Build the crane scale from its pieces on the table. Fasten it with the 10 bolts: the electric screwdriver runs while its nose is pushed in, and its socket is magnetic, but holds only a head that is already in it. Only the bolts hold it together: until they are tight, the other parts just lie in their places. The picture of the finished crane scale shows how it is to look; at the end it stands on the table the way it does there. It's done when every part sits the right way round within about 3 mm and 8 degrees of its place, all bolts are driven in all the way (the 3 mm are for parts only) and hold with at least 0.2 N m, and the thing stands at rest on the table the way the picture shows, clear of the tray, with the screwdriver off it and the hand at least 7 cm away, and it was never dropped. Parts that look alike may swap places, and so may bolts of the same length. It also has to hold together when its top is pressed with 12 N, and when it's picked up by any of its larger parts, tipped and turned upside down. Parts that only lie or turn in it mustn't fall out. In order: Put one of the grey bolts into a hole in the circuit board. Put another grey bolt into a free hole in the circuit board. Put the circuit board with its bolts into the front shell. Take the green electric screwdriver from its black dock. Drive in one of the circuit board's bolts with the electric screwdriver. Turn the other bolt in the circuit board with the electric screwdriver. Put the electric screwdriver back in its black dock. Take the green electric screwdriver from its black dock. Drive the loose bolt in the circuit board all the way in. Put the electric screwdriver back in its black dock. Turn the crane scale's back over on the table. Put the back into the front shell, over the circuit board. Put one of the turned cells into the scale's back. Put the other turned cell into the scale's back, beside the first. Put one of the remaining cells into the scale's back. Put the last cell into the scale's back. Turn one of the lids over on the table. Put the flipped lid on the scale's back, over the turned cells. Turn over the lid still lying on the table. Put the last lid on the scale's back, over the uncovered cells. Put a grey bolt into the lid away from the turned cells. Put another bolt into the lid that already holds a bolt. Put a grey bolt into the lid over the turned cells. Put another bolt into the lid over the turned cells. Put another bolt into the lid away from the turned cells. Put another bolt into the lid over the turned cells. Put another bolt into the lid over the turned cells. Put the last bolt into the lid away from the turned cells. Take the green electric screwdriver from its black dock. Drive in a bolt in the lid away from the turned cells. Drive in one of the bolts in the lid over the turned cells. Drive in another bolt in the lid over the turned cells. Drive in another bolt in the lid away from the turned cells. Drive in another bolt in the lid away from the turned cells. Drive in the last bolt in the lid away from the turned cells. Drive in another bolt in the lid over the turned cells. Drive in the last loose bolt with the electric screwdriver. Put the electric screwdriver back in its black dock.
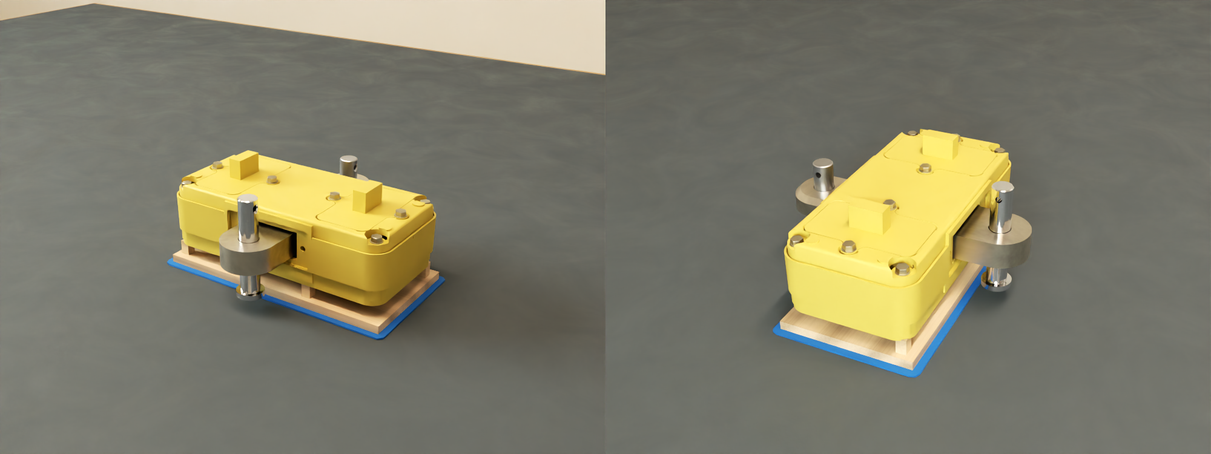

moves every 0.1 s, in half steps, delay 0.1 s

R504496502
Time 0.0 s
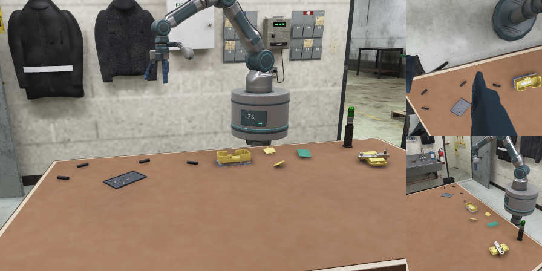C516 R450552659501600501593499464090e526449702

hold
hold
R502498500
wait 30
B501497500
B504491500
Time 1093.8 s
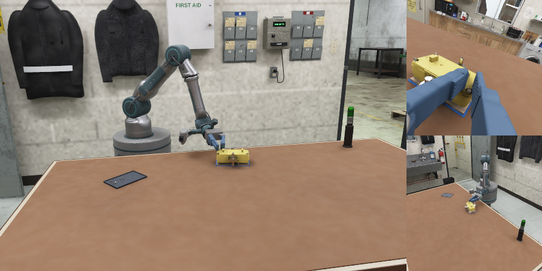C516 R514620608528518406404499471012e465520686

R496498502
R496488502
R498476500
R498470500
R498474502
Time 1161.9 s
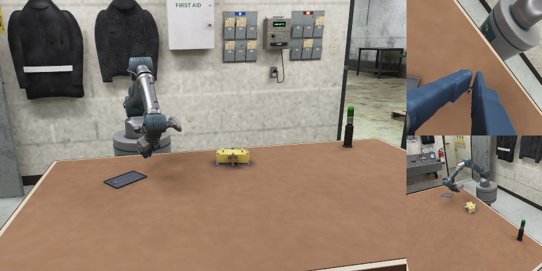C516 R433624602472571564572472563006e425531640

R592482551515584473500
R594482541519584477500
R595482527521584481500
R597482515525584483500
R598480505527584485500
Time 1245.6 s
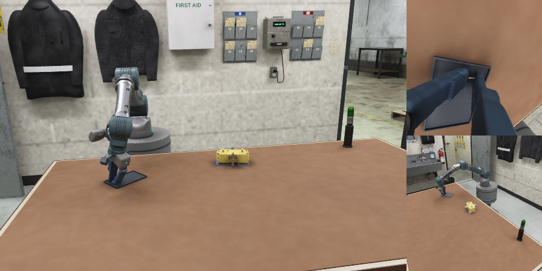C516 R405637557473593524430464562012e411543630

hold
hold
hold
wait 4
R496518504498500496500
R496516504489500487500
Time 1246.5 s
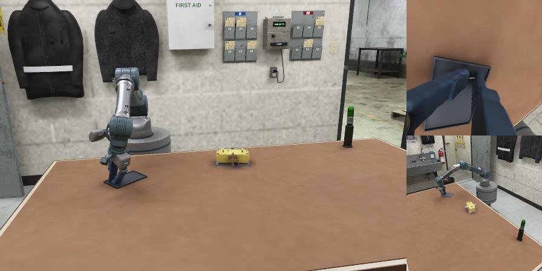C516 R405637557473593524430464562011e412543630

R496516504481500479500
R496514504479500475500
R496512504479500475500
R498510504479500475500
R498512504481500477500
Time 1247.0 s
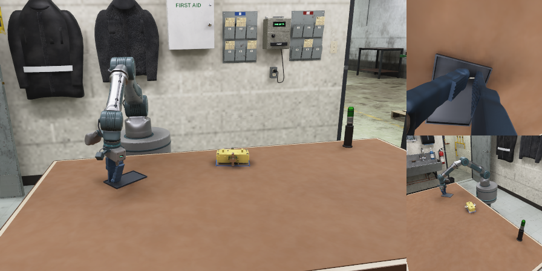C516 R405637557491599508426488566011e406532636

R498512504481500477500
R498512504481500477500
R498514504481500477500
R498514502485500481495
R498514502493502490495
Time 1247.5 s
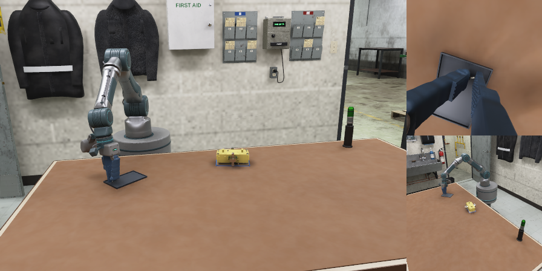C516 R405637557513599489426517565010e399522644

R498516502498502498495
R498516504
R500516504502500500494
hold
R500514504500500498500
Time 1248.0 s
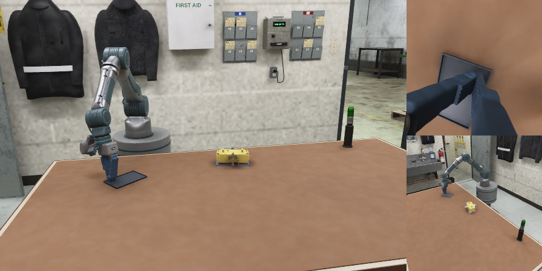C516 R405637557516598486427521565000e398521645

R500508504496500494500
R498504504494500492500
hold
R498504504498500500500
hold
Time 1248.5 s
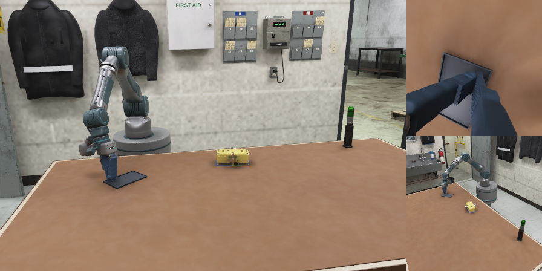C516 R405637557520597484428526564000e396520646

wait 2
R500504504
R502500504
R504498502
R504498504
R502498504
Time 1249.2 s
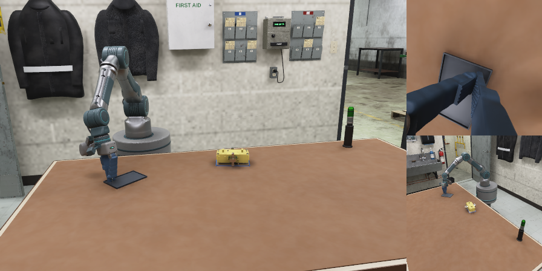C516 R405636557519597483427526564000e397519647

R500496502
hold
hold
R498498502
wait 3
R496496502502500502500
hold
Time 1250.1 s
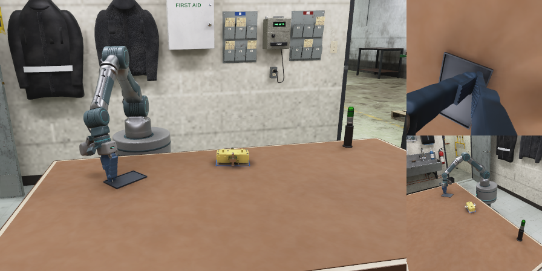C516 R405636557519597483427526564000e397519647

R496496502502500504500
hold
R500496504502500502500
R498496504
R496496506
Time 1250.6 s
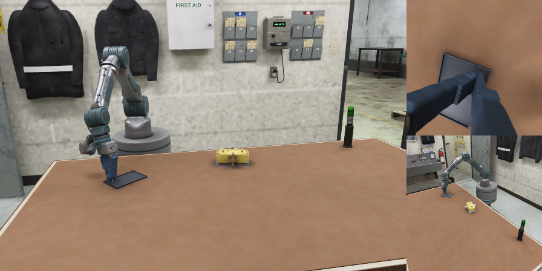C516 R404636557517597485427522564000e397520646

R496494506
R496492504502500502500
R498490504504500506500
R500488504508500508500
R498482504509500510514
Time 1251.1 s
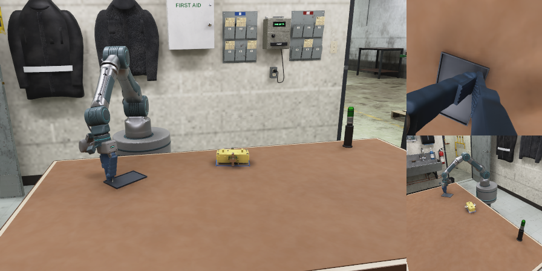C516 R404635558514598487426519565000e397519647

R496480504513500515509
R494480502515504519500
R494488500515510523500
R490494497516518533508
R486494495519528551500
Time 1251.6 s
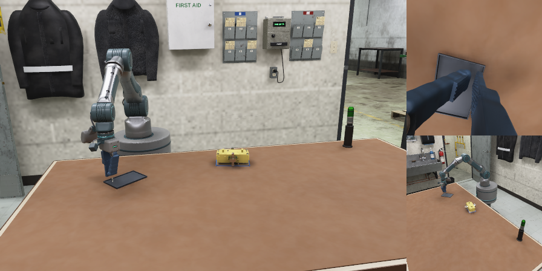C516 R402631558497600500428498570008e401522644

R484490495517536567500
R486486499506540576500
R488484503490536582500
R492486506476530583500
R496490508462524582500
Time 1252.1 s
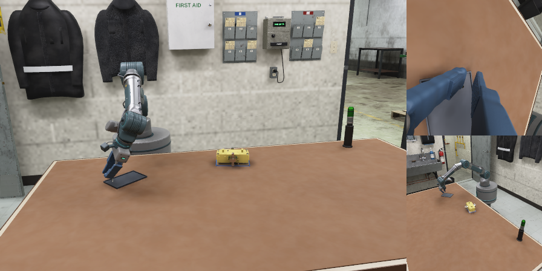C516 R399628557442580514468462587016e417537634

R498494508450516580500
R500498508446508569500
R502502506449502555500
R502504504462498540500
R502506504479498523500
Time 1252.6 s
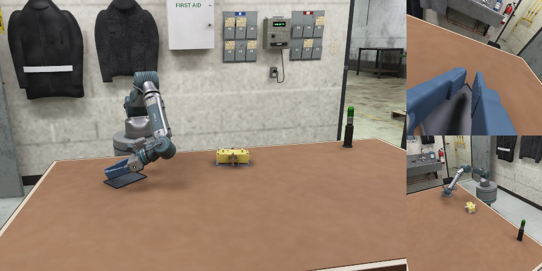C516 R399628558406535497494494600016e432547632

hold
hold
R498498502500500500500
hold
hold
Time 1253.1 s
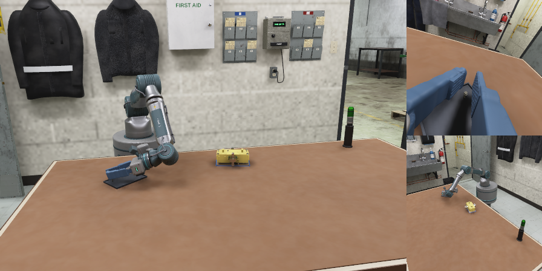C516 R399629558404528494494499600016e435551632

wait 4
R500496504500500500496
R500498502
R502504500
R502508500
R504510500
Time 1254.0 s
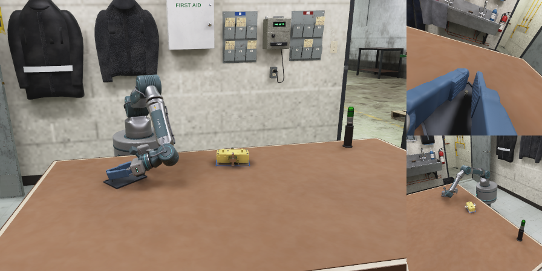C516 R400629558404528494494499600012e435552631

R502506500
R500504500
R498502500
hold
hold
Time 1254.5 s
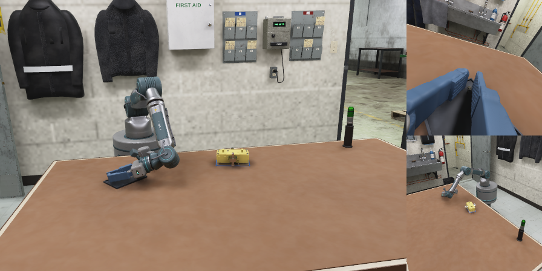C516 R400632558404528494494499600012e435554631

R498496502498500498497
hold
hold
R500498502500500500493
hold
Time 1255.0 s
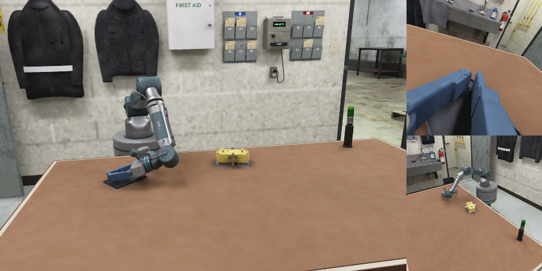C516 R400631557404529494494500600006e435553631

hold
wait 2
R500496504
R498492504
R498486502
R498478502
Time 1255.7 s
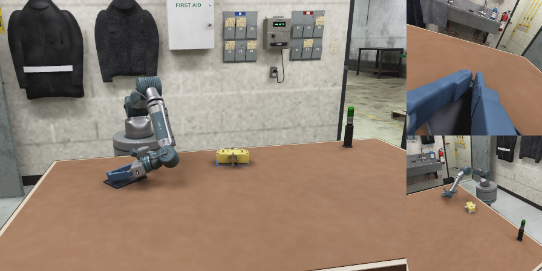C516 R400631558404529494494500600006e435553631

R500474504
R500474504
R500480504
R498490502
hold
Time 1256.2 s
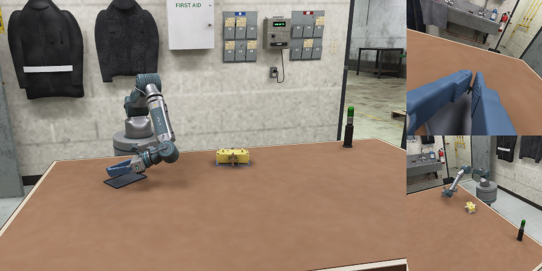C516 R400626558405529494494500600006e434550632

hold
hold
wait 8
R510496507500506494500
R523496511501512486500
R547496522501522474500
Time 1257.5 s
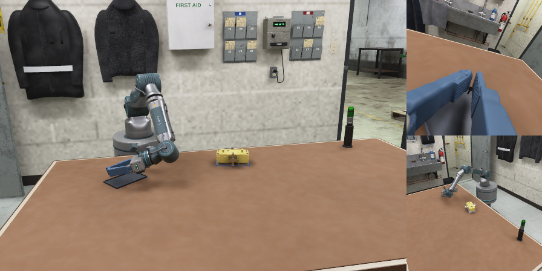C516 R401626558405530496495500600006e435550632

R568494534500534460500
R588492543499544450500
R596492545501550446500
R600492547503556446500
R602494547503560448500
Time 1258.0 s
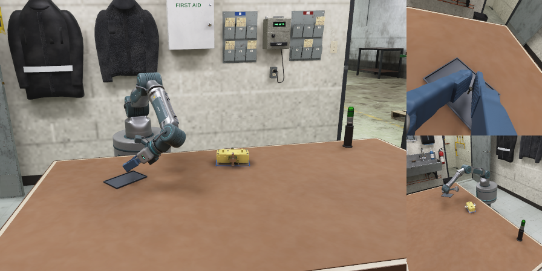C516 R417625565420557519522497598006e435549633

R604492547504564452500
R602490545506568454500
R602490541508570458500
R604488539510572460500
R606486537512574465500
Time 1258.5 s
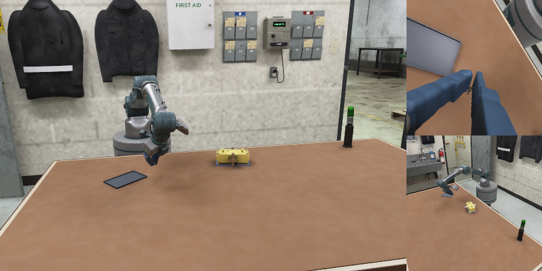C516 R444624576471580553565476572006e431552630

R606484537516576469500
R606482535518578471500
R606482533521580473500
R604478533525580475500
R600476533527580479500
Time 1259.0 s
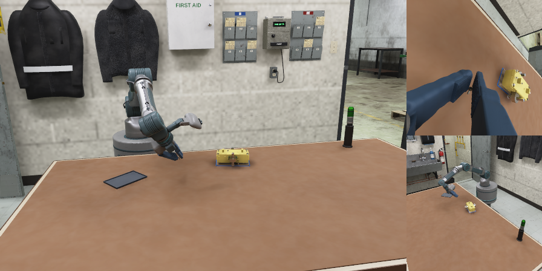C516 R474621586538570561585447508006e425542633

R601476531531580482500
R601478531533580484500
R601482529537578486500
R599484527539576486500
R595486525541574486500
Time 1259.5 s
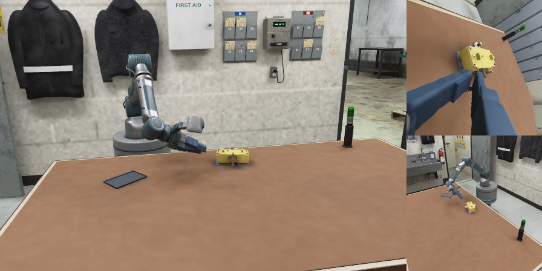C516 R502615594582546534556444439006e425527643

R591486523543574488500
R591486525547572488500
R589488527547570486500
R583492526545566486500
R575492528543560488500
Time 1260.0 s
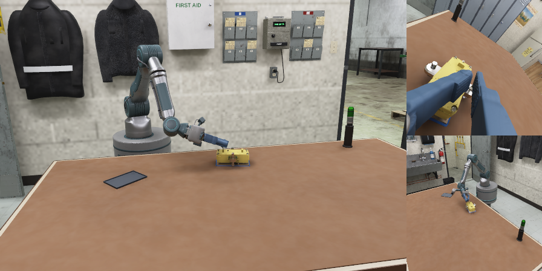C516 R524613598595531494503471404006e435518657

R557492523534546492500
R535494518522532495500
R516496509512516497500
R506496506
hold
